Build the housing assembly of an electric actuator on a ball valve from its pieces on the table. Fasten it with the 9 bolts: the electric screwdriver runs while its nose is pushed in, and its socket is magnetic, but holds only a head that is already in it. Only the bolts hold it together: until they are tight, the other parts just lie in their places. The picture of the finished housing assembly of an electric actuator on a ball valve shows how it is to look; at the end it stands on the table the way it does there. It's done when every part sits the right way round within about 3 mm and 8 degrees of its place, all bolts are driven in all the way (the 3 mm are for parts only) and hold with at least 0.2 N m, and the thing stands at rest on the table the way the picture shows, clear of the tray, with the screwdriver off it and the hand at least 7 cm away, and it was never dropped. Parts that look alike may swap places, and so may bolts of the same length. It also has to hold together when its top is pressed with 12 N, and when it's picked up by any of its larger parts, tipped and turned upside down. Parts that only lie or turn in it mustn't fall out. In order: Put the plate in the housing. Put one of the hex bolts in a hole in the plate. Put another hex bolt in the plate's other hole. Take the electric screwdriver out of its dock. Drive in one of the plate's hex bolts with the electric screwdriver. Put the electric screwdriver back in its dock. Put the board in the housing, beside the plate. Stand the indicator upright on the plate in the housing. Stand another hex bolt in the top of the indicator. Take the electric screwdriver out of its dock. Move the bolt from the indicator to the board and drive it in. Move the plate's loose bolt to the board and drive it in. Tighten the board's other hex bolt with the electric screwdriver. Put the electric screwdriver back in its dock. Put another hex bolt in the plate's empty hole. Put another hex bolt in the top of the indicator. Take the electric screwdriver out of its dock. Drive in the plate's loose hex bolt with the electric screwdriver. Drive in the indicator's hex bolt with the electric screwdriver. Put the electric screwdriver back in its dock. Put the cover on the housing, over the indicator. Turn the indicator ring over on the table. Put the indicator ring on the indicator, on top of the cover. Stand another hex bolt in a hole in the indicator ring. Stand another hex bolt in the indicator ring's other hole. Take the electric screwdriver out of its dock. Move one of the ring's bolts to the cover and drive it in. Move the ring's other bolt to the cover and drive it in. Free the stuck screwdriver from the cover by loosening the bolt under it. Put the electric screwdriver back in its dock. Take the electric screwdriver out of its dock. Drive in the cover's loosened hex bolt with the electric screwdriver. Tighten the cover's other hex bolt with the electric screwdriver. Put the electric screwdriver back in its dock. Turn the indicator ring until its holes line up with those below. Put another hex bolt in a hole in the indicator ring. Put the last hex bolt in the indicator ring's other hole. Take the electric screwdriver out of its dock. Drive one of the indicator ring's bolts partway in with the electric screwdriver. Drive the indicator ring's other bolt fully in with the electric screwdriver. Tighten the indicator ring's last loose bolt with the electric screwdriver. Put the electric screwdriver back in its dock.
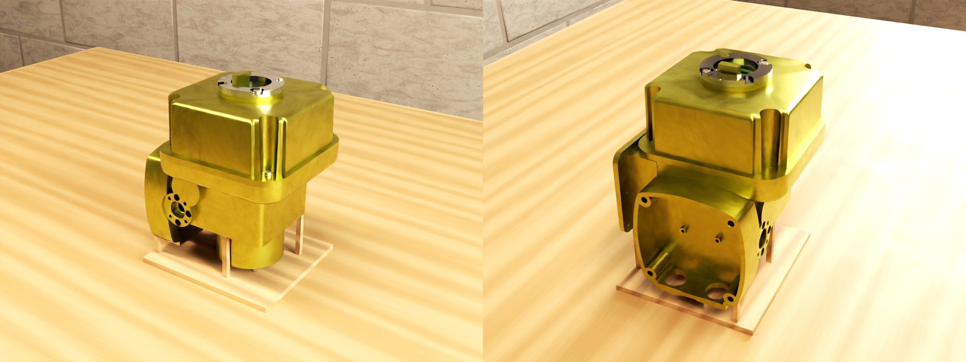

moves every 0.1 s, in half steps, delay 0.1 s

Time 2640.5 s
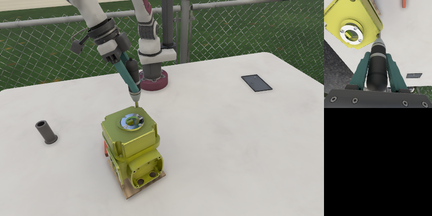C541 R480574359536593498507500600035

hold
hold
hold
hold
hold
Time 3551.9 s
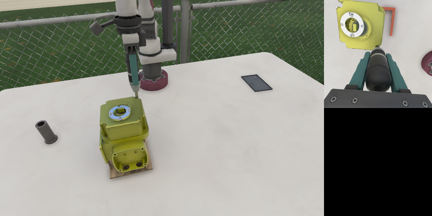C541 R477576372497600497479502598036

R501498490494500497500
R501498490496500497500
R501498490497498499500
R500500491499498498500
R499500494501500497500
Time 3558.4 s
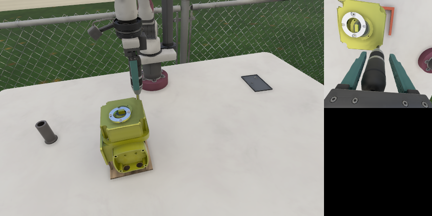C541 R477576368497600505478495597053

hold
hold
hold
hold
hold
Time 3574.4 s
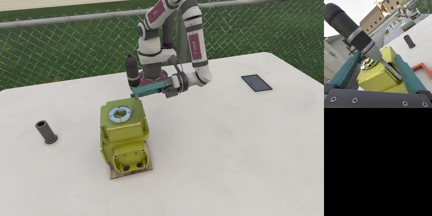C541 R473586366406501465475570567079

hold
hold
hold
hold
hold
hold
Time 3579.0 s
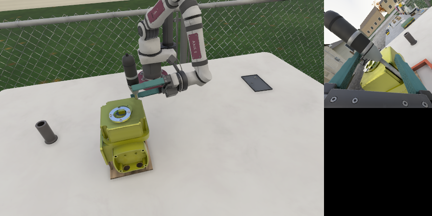C541 R473585367406500465478578558080

hold
hold
hold
hold
hold
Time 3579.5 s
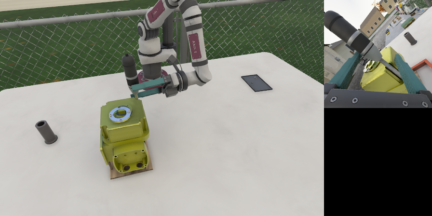C541 R473585367406500465478578558080

hold
hold
hold
hold
R500500500
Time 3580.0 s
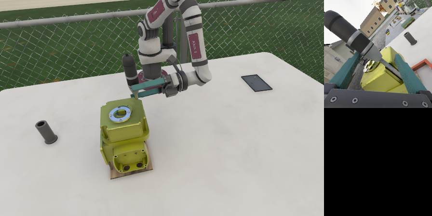C541 R473585367406500465478578558080

hold
hold
hold
hold
hold
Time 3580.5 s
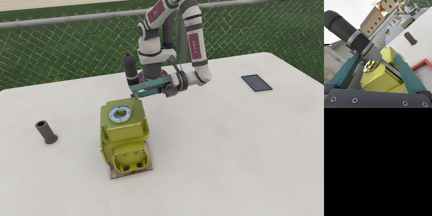C541 R473585367406500465478578558080

hold
hold
hold
hold
hold
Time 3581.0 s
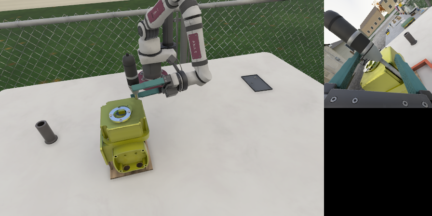C541 R473585367406500465478578558080

hold
hold
hold
hold
hold
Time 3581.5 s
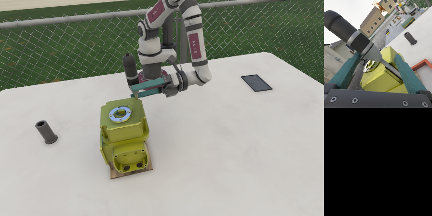C541 R473585367406500465478578558080

hold
hold
hold
hold
hold
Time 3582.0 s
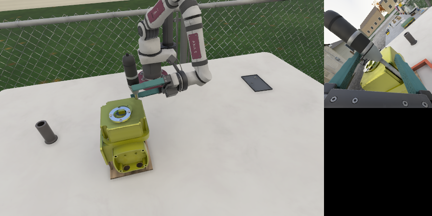C541 R473585367406500465478578558080

hold
hold
hold
hold
hold
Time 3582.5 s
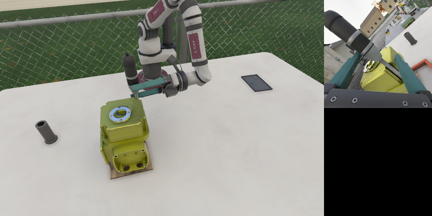C541 R473585367406500465478578558080

hold
hold
hold
hold
hold
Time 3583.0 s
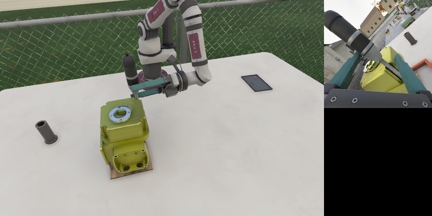C541 R473585367406500465478578558079

R500500500499502498500
R499500498499506498500
R497500499500508500500
R497500499500508500500
R499500498498508501500
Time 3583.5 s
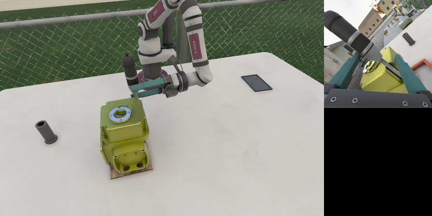C541 R473585367405501469481578559079

R499500498498506501500
hold
R499500498499500498500
hold
hold
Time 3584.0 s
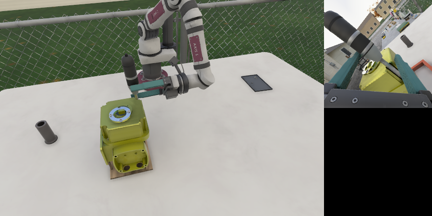C541 R473585367404501473484579560080

hold
hold
hold
hold
hold
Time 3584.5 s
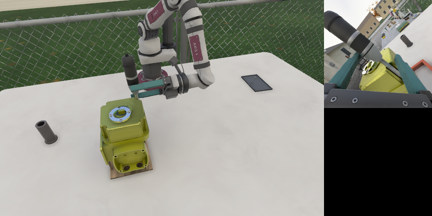C541 R473585367404501473484579560080

hold
hold
hold
hold
hold
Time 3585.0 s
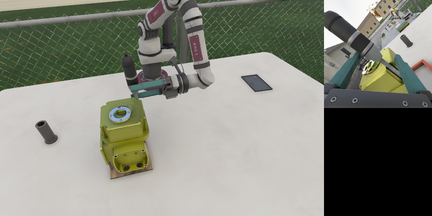C541 R473585367404501473484579560080

R500500500496500500500
R500500500495502498500
R500500500494502497500
R500500500495502498500
hold
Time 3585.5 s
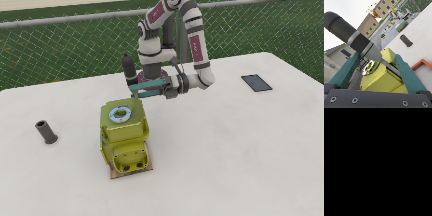C541 R473585367403501475486581558080

R500500500497500499500
hold
hold
hold
hold
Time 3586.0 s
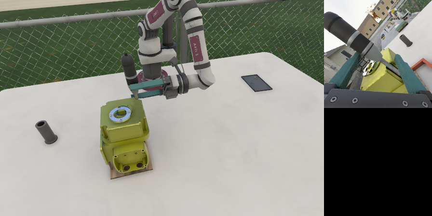C541 R473585367403501475486581557080

hold
hold
hold
hold
hold
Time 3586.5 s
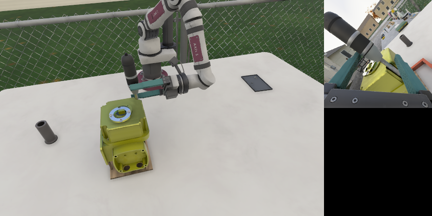C541 R473585367403501475486581557080

hold
R500500500497500499500
R500500500495500498500
R500500500495498498500
R500500500495498498500
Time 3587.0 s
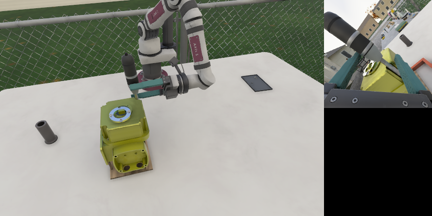C541 R472585367403501475486582555080

hold
hold
hold
hold
hold
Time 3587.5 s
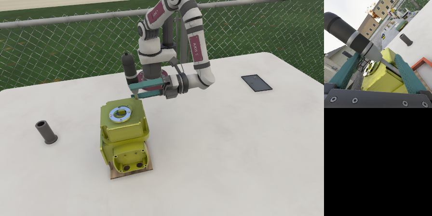C541 R472585368403501475486583555080

hold
hold
hold
hold
hold
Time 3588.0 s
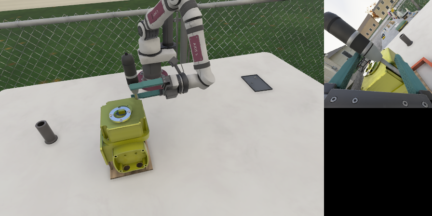C541 R472585368403501475486582555080

hold
hold
R502500499495500498500
R500500500492500498500
R500498500490500499500
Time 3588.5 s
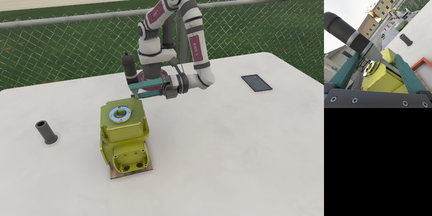C541 R472585368403501475487583554080

R502498499490500499500
R502498499490498499500
R502498499492498498500
hold
hold
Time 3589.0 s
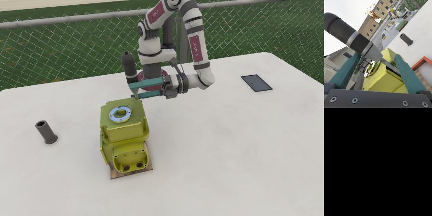C541 R472585368403501475487584552080

hold
hold
hold
hold
hold
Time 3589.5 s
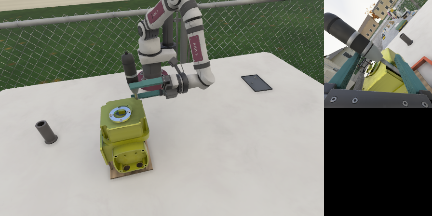C541 R472585368403501475487584552080

hold
hold
hold
hold
R502500499489498497500
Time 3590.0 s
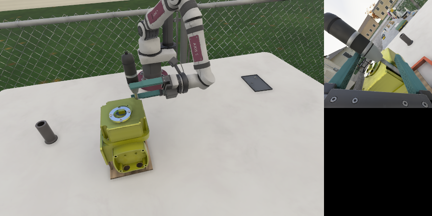C541 R472585368403501475487584552080

R502500499487498498500
R502500499487498498500
R502500499486500496500
hold
R501500497489498497500
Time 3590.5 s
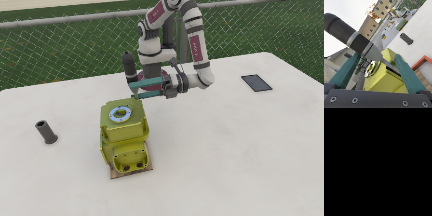C541 R472585368403500476488586550080

hold
hold
hold
hold
hold
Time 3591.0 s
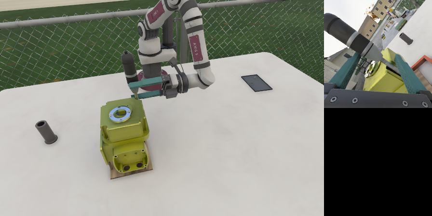C541 R472585368403501476488586550080

hold
hold
hold
hold
hold
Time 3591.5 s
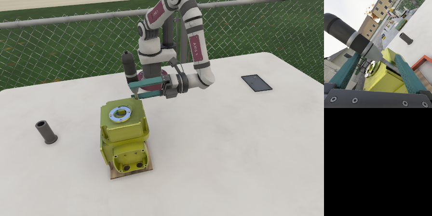C541 R472585368403501476488586550080

R502500499487498498500
R502500499485498497500
R502500499482498496500
R502500499481498494500
hold
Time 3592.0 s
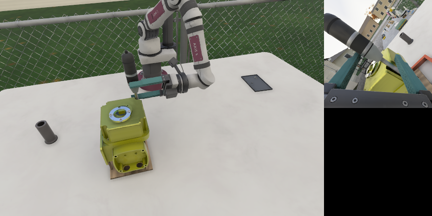C541 R472585368403500476488587548080

R501500497484498495500
hold
hold
hold
hold
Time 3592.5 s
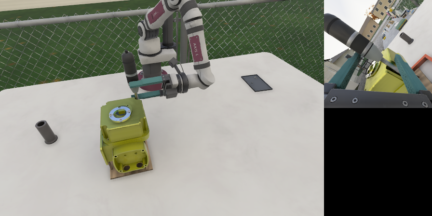C541 R472585369403500476488588547080

hold
hold
hold
hold
hold
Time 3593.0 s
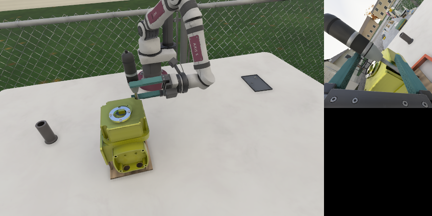C541 R472585369403500476489588547080

hold
hold
hold
hold
hold
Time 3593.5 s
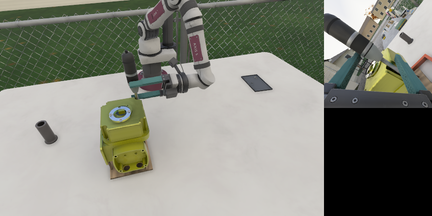C541 R472585369403500476489588547080

hold
hold
hold
hold
hold
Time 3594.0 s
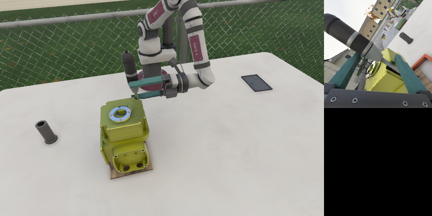C541 R472585369403501476489588547080

hold
hold
hold
hold
hold
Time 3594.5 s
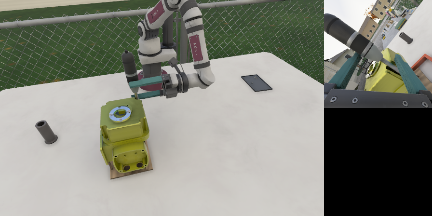C541 R472585369403501476489588547080

hold
hold
hold
hold
hold
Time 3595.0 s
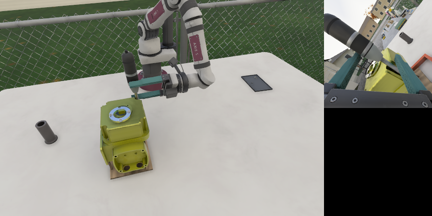C541 R472585369403501476489588547080

hold
hold
hold
hold
R501500497
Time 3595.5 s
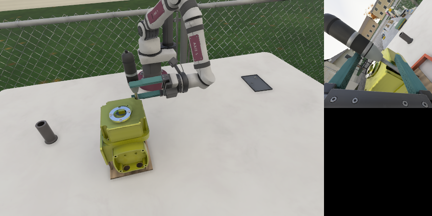C541 R472585369403501476489588547080

hold
hold
hold
hold
hold
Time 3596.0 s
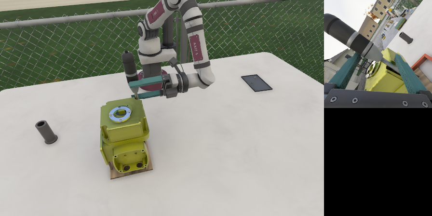C541 R472585369403501476489588547080

hold
hold
hold
hold
hold
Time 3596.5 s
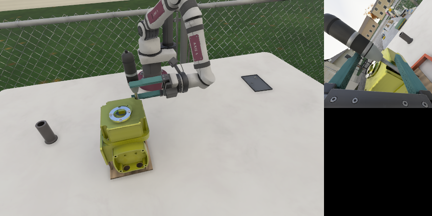C541 R472585369403501476489588547080

hold
hold
hold
hold
hold
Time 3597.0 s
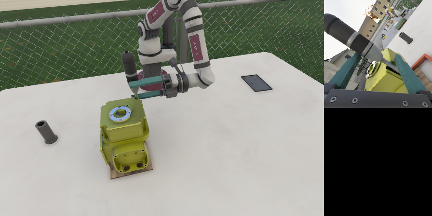C541 R472585369403501476489588547080

hold
R499498498483498498500
R499498498480498497500
R499498498478498496500
R499498498478496496500
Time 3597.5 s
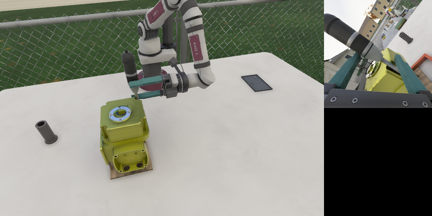C541 R472585369403501476490588546080

hold
R500498496479498495500
hold
hold
hold
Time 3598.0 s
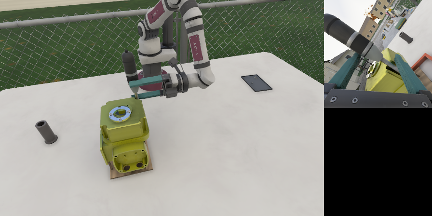C541 R472585369403501476490589545080

hold
hold
hold
hold
hold
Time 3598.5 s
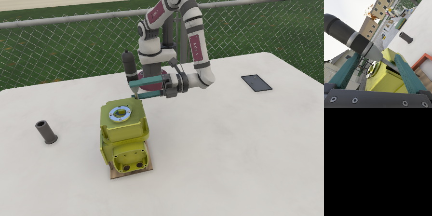C541 R472585369403501476490589545080

hold
hold
hold
hold
hold
